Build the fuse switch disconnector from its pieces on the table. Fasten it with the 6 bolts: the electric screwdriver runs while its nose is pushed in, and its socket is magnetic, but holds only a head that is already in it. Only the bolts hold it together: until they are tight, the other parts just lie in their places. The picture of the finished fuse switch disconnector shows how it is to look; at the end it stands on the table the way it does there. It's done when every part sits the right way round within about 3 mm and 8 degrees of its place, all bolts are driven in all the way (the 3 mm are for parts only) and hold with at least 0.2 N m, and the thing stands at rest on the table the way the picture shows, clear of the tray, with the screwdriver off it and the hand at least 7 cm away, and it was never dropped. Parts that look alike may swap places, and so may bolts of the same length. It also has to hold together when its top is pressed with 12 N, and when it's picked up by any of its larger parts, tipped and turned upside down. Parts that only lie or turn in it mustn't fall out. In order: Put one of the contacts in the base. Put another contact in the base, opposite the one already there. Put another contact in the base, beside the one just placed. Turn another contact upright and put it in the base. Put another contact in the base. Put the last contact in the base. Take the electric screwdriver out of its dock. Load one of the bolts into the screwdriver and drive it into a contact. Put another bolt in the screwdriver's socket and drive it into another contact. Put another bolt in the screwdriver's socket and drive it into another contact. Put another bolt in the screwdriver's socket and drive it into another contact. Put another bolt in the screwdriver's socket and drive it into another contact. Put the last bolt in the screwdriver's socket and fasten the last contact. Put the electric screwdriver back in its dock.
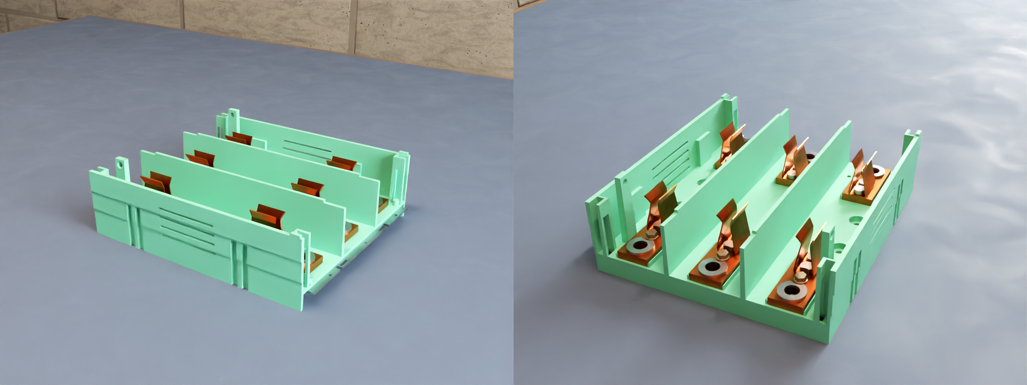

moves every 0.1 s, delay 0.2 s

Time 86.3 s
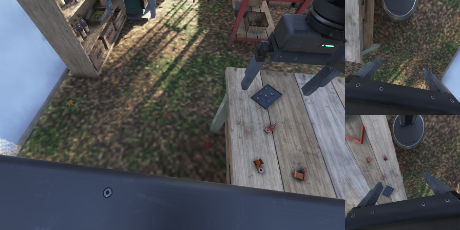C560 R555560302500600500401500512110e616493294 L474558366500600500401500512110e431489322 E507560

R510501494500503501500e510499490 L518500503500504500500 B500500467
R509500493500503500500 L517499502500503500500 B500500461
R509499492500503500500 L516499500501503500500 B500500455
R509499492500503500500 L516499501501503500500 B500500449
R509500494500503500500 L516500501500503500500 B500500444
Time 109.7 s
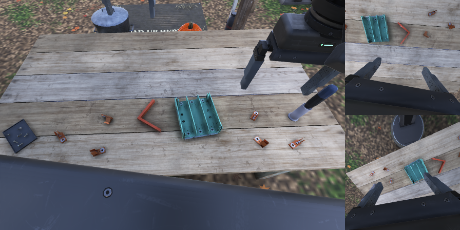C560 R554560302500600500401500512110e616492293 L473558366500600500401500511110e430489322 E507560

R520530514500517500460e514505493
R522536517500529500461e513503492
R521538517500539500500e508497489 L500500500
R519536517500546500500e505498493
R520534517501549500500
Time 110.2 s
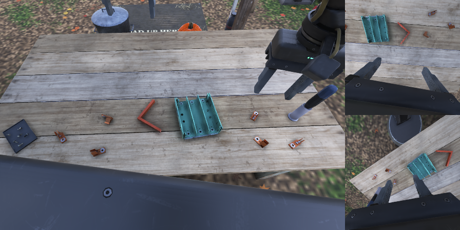C560 R560569306500600500404500527056e620495292 L473558366500600500401500511110e430490322 E507560

R520533518501550500500
R521534518501549500500e512525509
R520535516500549500500
R520535515500549500500
R519535514500550500500
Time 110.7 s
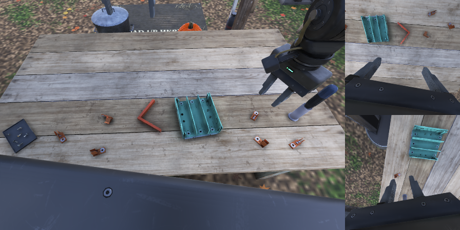C560 R570588315500600500457500590036e624500292 L473558366500600500401500511110e430489322 E507560

R520534515501549500500e510525506
R520534516501549500500
R520534516501549500500
R519534514500549500500
R519534513500549499500
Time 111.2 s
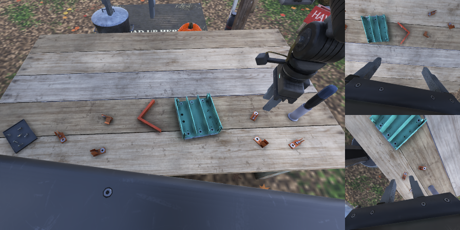C560 R579605323500600500537500593036e629513296 L473559366500600500401500511110e430490322 E507560

R519534514500548499500
R518536514500549499500
R519537516501549500500
R519537516501549500500
R520537517501549500500
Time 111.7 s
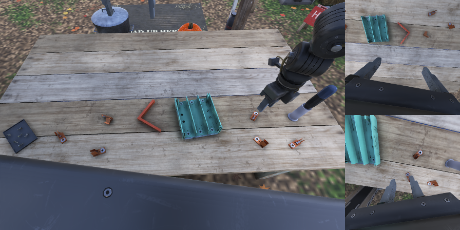C560 R589622330500600499593500537036e633527298 L473559366500600500401500511110e430490322 E507560

R519536517500548500500
R519538518500543500500
R519540518500536500500
R516538515501524499500
R511533510501513499500
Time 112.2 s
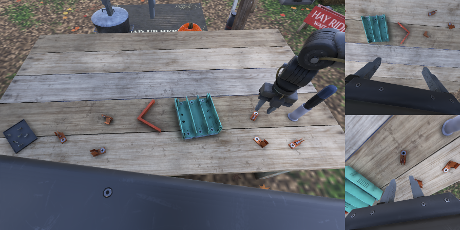C560 R598640338500600499591500459036e634542299 L473559366500600500401500511110e430490322 E507560

R504523505501505500500e495512505
R501516502
R499507501
hold
hold
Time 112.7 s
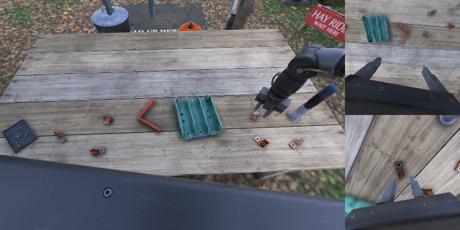C560 R603653343500600499579500439036e632551301 L473558366500600500401500511110e430489321 E507560

hold
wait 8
R500505501
R500512502
R499520502
R499523502
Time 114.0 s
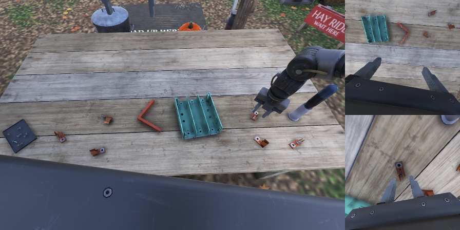C560 R603655343500600500579500439036e632551301 L473558366500600500401500511110e430489322 E507560

R500520501
R500513501
R500506500
R500503500
hold
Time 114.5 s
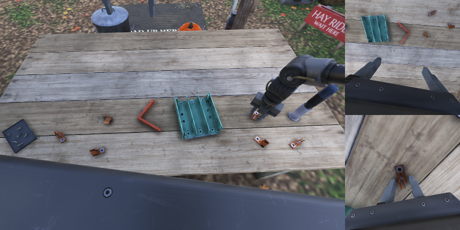C560 R602663344500600500579500439036e629557303 L473558366500600500401500511110e430489321 E507560

R500501500
R500500500500500499473
hold
hold
hold
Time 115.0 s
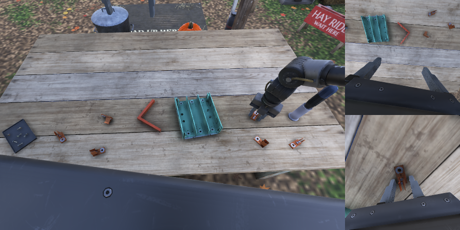C560 R602664344500600500579500439036e629558303 L473558366500600500401500511110e430489322 E507560

hold
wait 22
R499495499
R499489499
R497481501500499500500
R492476503500498500500
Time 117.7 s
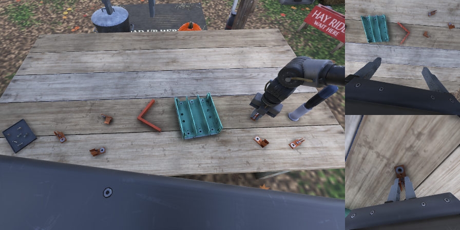C560 R602664344501600500579499439013e629558303 L473558366500600500401500511110e430489322 E507560

R480473506500494500500
R468474506500489500500
R457477510500483500500
R451481512500479500500e468486524
R447484514499476500500 Le499499500
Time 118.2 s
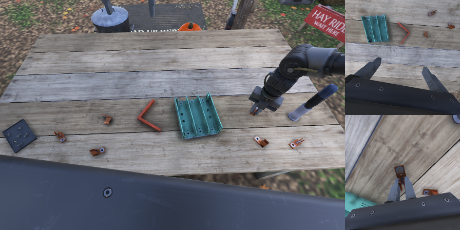C560 R597655345500600500582500443013e627551305 L473558366500600500401500511110e430489322 E507560

R447486513500476500500e460488524
R447487513500476500500 Le501504498
R447483516500476501500e457486521
R448486514500476501500
R449484514500477500500
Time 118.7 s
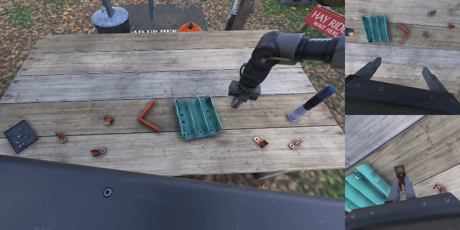C560 R572647351501600500598499479013e611547316 L473560366500600500401500511110e430490322 E507560

R453491511500481500500
R459498510500486500500
R471506508501492500500
R482513506501496500500
R492515504
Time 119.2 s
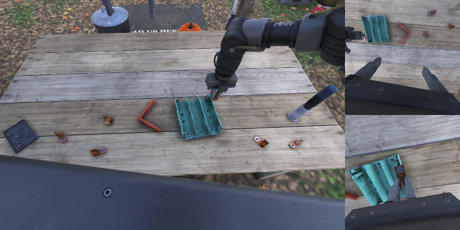C560 R549641357500600499599500514013e590543323 L473559366500600500401500511110e430490322 E507560

R496512503
hold
R499502500
hold
hold
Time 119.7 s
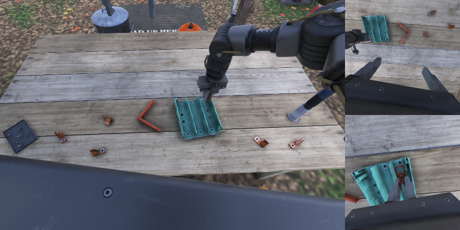C560 R543647359500600500599500517013e583547325 L473559366500600500401500511110e430490322 E507560

hold
hold
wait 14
R500504501500499500500
R498510503
R498519504
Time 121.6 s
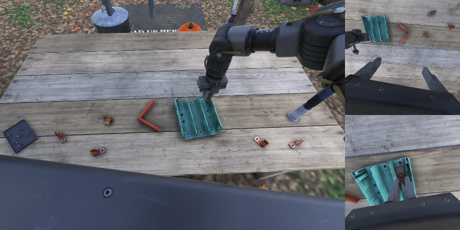C560 R543647359500600500599500517013e584547325 L473559366500600500401500511110e430490322 E507560

R499526503
R500527501
R500520500500500501500
R500511500
R500504499
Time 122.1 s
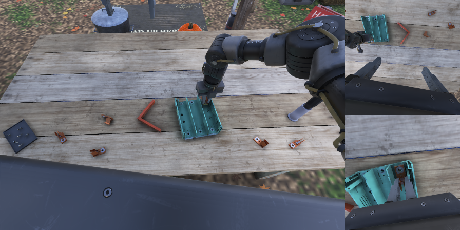C560 R543657361500600500598500518013e580554325 L473559366500600500401500511110e430490322 E507560

hold
hold
hold
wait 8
R500500500
hold
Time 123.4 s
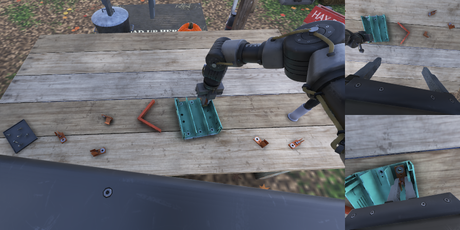C560 R543659361499600500598501518013e580556325 L473559366500600500401500511110e430490322 E507560

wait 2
R501501500
R501502500
R501503500
R500503500
R500504500
R500504500
R500504500
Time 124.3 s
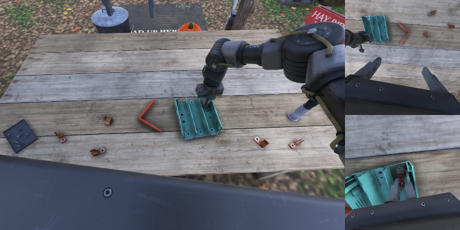C560 R543660361499600500598501518013e580557324 L473559366500600500401500511110e430490322 E507560

R500503500
R500502500
hold
hold
L500500500
hold
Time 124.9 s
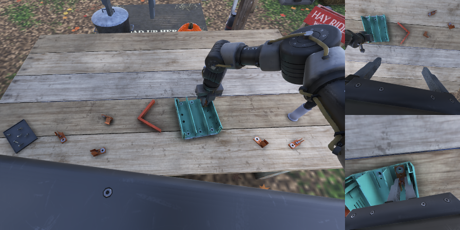C560 R543662361500600500598500518013e579558325 L473559366500600500401500511110e430490322 E507560

Re502506499
hold
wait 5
R500502500500500500490
hold
hold
